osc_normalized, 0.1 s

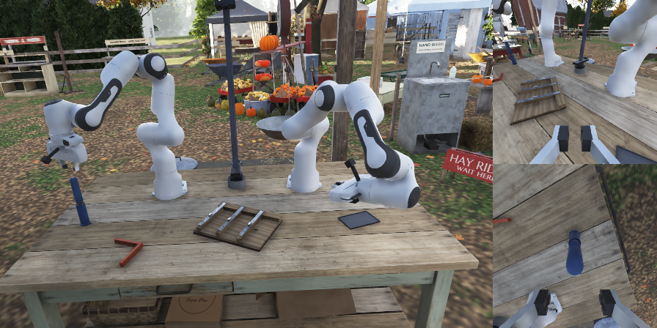R 317 -699 285, 1 -1 -100, -43 -90 0, 56. L 540 394 240, -75 -63 -19, -64 77 0, 14. Camera 1645 69 798, -93 -1 -38, 1 100 -5

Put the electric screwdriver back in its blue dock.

done
